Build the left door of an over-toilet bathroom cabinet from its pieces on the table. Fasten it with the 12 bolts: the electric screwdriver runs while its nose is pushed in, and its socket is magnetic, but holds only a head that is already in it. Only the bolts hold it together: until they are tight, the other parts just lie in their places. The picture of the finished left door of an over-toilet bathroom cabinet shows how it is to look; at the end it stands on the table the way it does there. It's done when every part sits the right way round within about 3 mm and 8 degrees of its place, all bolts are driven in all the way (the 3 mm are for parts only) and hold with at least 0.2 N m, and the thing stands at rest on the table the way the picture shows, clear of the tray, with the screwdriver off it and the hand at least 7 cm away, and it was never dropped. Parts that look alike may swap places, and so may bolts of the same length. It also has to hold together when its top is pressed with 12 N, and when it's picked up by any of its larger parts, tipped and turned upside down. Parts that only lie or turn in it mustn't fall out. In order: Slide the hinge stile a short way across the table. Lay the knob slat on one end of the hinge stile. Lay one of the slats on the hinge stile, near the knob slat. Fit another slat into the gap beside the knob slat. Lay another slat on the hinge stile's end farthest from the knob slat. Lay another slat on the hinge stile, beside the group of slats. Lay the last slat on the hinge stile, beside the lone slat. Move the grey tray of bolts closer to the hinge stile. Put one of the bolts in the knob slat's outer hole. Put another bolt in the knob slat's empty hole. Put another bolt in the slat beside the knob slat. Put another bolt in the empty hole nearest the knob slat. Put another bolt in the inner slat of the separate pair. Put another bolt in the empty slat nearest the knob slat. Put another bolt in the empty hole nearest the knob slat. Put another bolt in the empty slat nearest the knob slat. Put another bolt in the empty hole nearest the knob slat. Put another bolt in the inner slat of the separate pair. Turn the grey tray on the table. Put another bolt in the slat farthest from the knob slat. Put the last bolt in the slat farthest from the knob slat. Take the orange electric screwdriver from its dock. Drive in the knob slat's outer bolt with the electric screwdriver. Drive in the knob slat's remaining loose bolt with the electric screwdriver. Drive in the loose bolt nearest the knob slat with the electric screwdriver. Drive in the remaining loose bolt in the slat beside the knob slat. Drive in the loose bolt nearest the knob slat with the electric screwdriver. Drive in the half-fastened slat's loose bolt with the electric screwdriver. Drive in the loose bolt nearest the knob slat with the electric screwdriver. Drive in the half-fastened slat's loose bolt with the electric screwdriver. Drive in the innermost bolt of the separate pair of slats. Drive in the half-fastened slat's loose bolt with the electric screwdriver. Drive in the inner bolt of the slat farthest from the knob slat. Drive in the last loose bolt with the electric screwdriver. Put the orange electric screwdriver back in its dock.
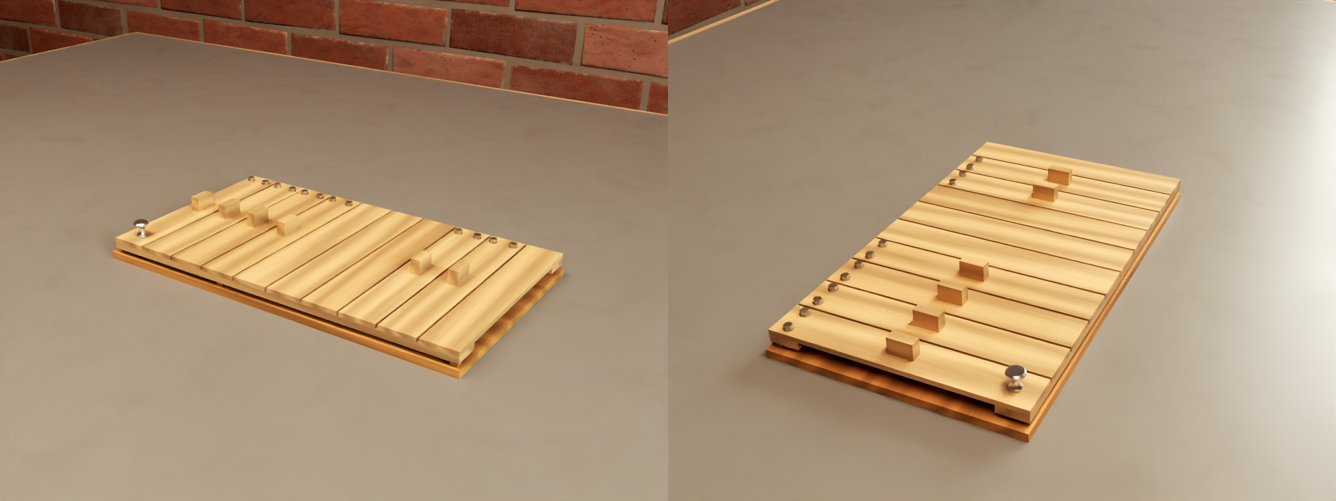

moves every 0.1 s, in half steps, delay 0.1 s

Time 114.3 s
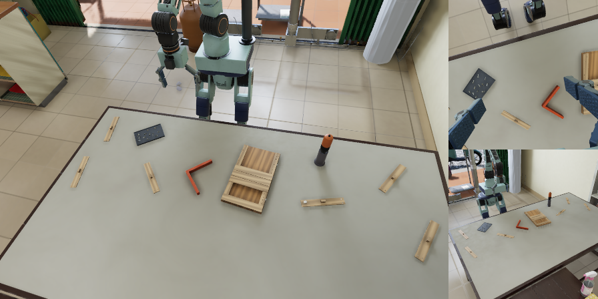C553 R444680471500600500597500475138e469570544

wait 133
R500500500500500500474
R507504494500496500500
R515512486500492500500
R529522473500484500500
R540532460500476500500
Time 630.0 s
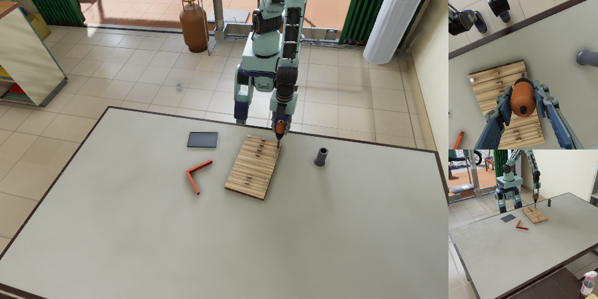C553 R547718441501600500593499464037e553578494

hold
R502506500
hold
hold
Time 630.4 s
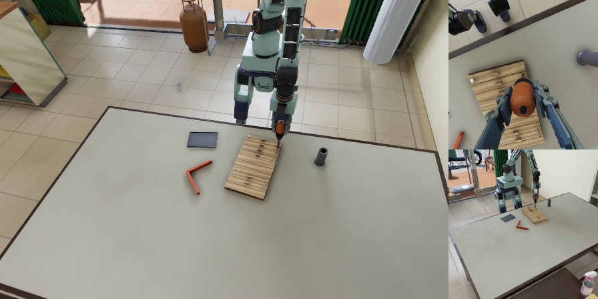C553 R547718441501600500593499464037e553578494

hold
R502506500
hold
R502506500
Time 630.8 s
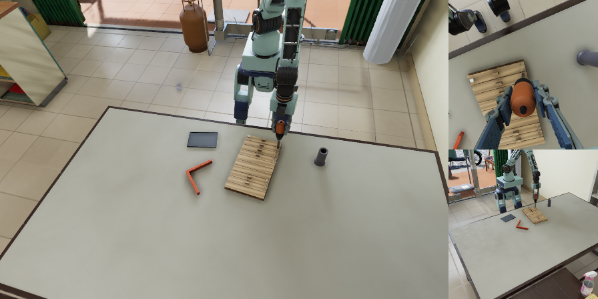C553 R547718441501600500593499464037e553578494

hold
R502506501
hold
R502508500
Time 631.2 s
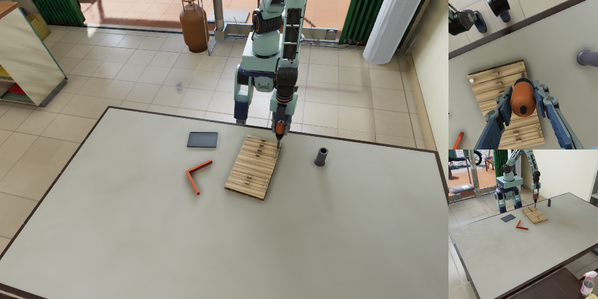C553 R547719441501600500593499464037e553578493

R502506500
hold
R502506501
hold
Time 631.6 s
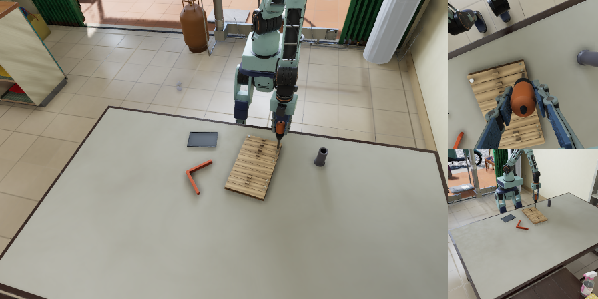C553 R547719441501600500593499464037e553579493

hold
R502508500
hold
R502506500
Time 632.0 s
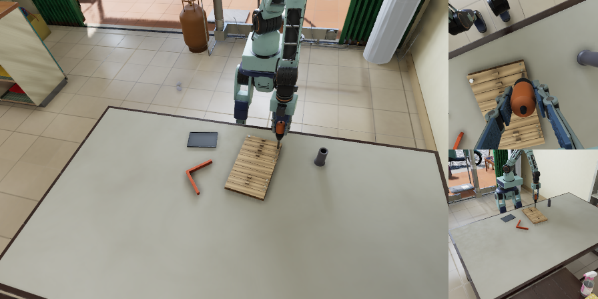C553 R547719441501600500593499464037e553579493

hold
hold
hold
hold
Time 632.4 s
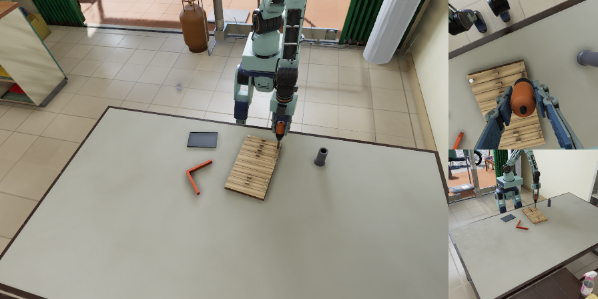C553 R547719441501600500593499464037e553579493

R502508501
hold
hold
R502506500
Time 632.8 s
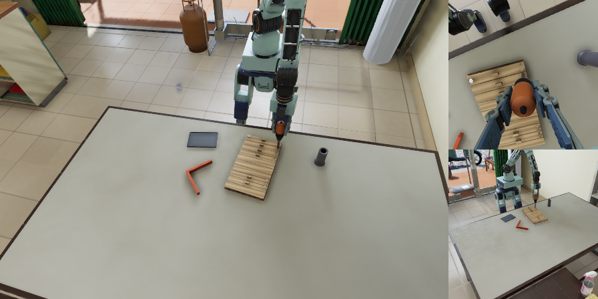C553 R547719441501600499593499464037e553579493

hold
hold
hold
R502508501
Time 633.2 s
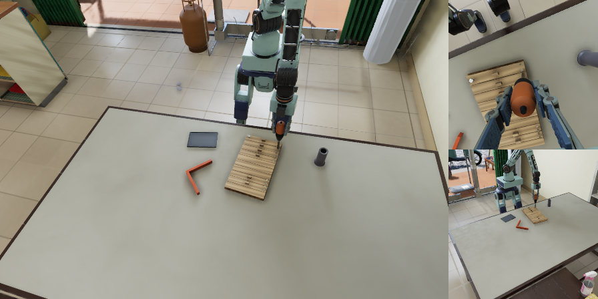C553 R547719441501600500594499465037e553579493

hold
hold
hold
hold
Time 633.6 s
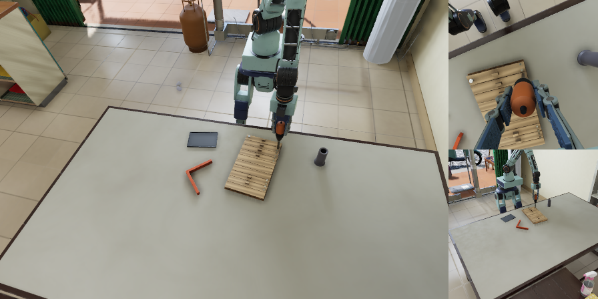C553 R547719441501600500593499464037e553579493

hold
hold
hold
hold
hold
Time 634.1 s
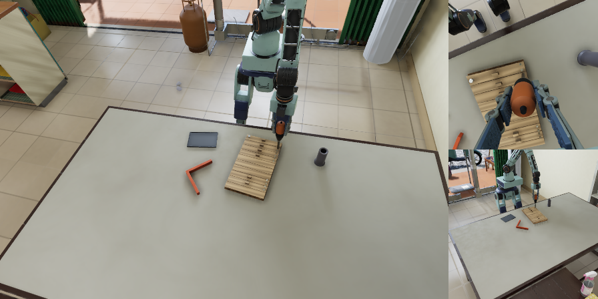C553 R547719441501600500593499464037e553579493

hold
hold
hold
hold
R506502499502500501500
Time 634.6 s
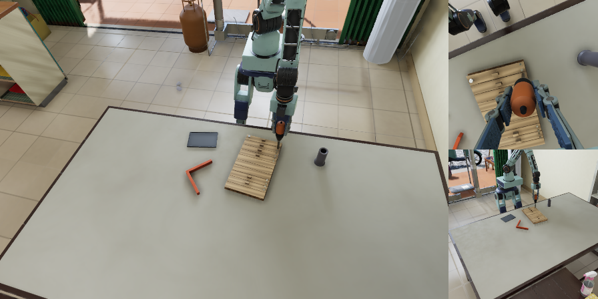C553 R547719441501600500593499464037e553579493

R512494497503500505500
R519496494505500511500
R528502489506500515500
R534504488509500521500
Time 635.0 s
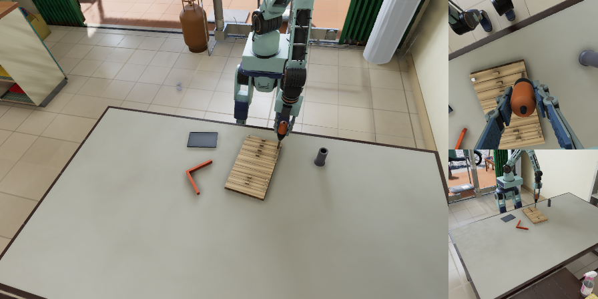C553 R550718440493600503593508464037e558580493

R536506487509500522500
R534508488509500521500
R537510489507500521500
R533510490506500519500
